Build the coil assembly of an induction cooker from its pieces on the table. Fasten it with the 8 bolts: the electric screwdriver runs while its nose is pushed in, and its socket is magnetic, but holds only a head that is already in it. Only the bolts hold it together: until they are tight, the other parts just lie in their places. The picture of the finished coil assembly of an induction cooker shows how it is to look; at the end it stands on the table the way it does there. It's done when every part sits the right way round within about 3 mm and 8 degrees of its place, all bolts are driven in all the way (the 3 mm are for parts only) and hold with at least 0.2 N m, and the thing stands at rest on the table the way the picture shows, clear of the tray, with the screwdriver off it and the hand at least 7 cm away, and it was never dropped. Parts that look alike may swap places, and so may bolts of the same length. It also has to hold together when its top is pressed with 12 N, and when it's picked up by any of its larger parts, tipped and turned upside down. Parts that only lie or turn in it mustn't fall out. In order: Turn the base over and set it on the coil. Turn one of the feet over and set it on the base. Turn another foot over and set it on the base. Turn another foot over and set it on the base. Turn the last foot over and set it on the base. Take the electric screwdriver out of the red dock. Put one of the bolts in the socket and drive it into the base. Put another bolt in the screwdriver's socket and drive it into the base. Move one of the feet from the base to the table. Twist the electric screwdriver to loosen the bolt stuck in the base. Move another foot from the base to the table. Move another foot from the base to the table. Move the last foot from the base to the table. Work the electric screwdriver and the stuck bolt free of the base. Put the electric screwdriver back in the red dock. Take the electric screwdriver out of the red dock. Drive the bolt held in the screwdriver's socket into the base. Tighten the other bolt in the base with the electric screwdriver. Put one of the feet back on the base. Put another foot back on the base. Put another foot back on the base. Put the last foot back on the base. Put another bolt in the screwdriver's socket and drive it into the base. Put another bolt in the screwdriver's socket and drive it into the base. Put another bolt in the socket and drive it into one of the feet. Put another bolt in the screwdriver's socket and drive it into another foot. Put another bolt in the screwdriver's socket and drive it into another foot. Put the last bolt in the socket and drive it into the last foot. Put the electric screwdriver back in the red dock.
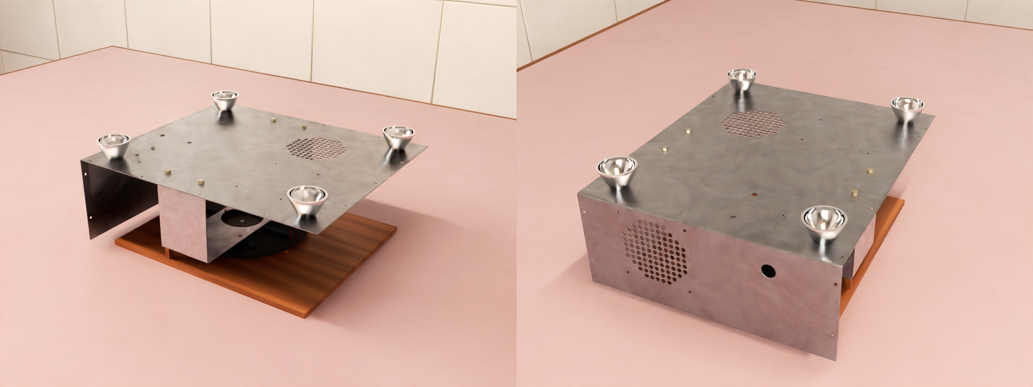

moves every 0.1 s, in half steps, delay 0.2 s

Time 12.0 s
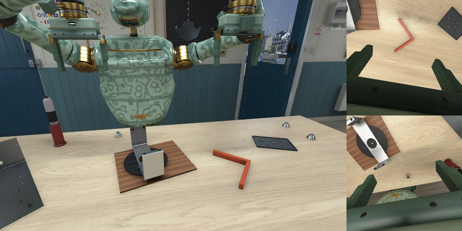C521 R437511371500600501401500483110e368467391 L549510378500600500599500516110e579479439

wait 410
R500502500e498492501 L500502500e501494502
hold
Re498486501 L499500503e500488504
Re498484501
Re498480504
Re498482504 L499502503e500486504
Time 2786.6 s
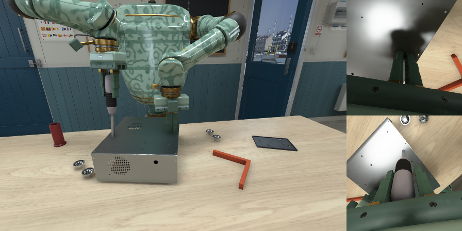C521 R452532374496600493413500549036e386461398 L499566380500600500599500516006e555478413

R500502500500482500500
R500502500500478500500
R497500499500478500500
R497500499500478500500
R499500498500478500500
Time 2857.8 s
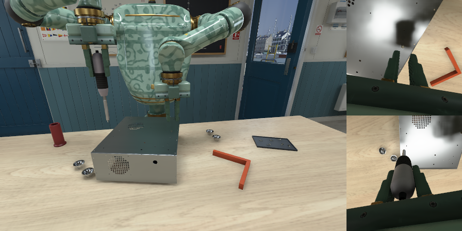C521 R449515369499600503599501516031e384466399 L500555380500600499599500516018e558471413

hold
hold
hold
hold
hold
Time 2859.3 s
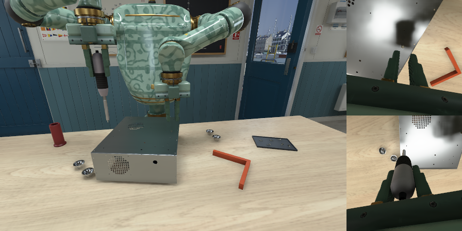C521 R449515369499600503599501516031e384466399 L500555380500600499599500516018e558471413

hold
hold
hold
hold
hold
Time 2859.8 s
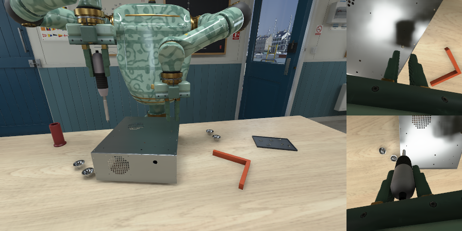C521 R449515369499600503599501516031e384466399 L500555380500600499599500516018e558471413

hold
hold
hold
hold
hold
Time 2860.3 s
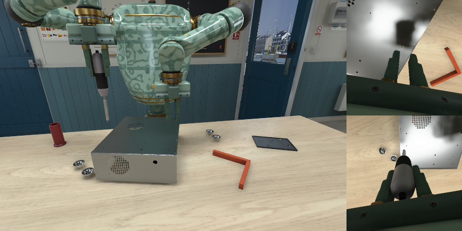C521 R449515369499600503599501516031e384466399 L500555380500600499599500516018e558471413

hold
hold
hold
hold
hold
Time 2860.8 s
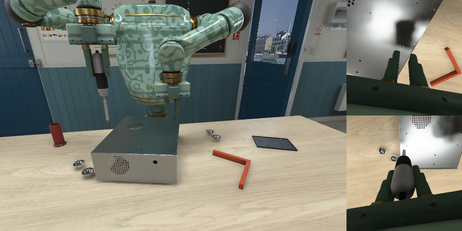C521 R449515369499600503599501516031e384466399 L500555380500600499599500516018e558471413

hold
hold
hold
hold
hold
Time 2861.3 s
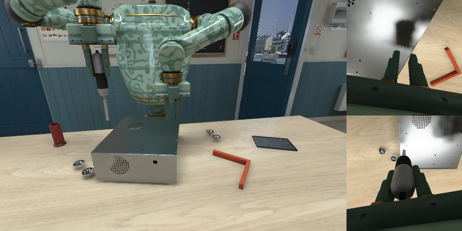C521 R449515369499600503599501516031e384466399 L500555380500600499599500516018e558471413

hold
hold
hold
hold
hold
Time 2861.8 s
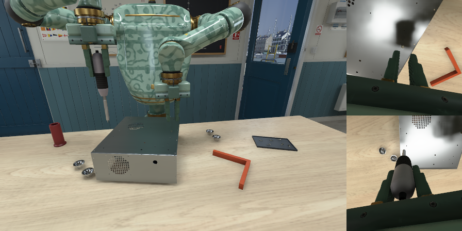C521 R449515369499600503599501516031e384466399 L500555380500600499599500516018e558471413

hold
hold
hold
hold
hold
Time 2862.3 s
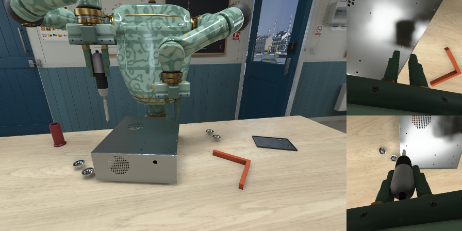C521 R449515369499600503599501516031e384466399 L500555380500600499599500516018e558471413

hold
hold
hold
hold
hold
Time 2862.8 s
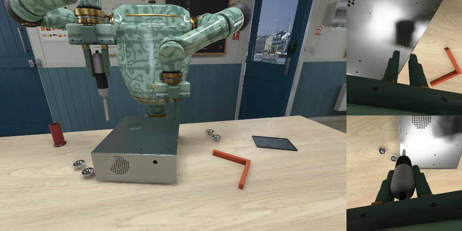C521 R449515369499600503599501516031e384466399 L500555380500600499599500516018e558471413

hold
hold
hold
hold
hold
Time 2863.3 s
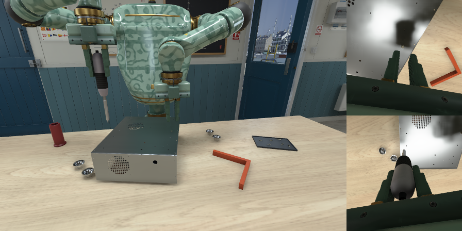C521 R449515369499600503599501516031e384466399 L500555380500600499599500516018e558471413

R501496502501500497500 L498498501498500501500
R502492503504502495500 L497494499496500505500
R504484502508506490500 L495490499493502511500
R508474502513508483500 L491488496489506516500
R513466502517512478500 L486484492484506524500
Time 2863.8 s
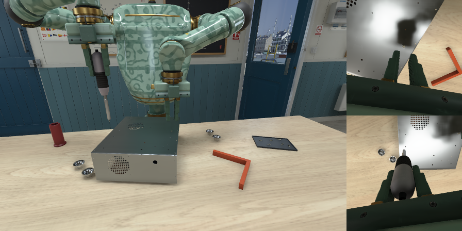C521 R449513369503600507599496513031e383467399 L500554379496600496599505516018e560471414

R517464501521514476500 L482478490481506527500
R520466502523514477500 L485476490480508528500
R524468504523514477500 L485474490479508527500
R526470505523514477500 L485472490479506527500
R529476506525512476500 L483470491477506528500
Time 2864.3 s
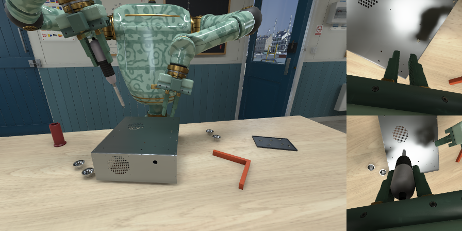C521 R455504370529592526596471496031e383469399 L495547376469593478595532504018e572474419

R530478503525512476500 L486470492477508528500
R533482501526512477500 L488470491477508528500
R535484500526512477500 L485470490477506528500
R536490497527512479500 L485470490479506527500
R536494497527510479500 L485470490478504525500
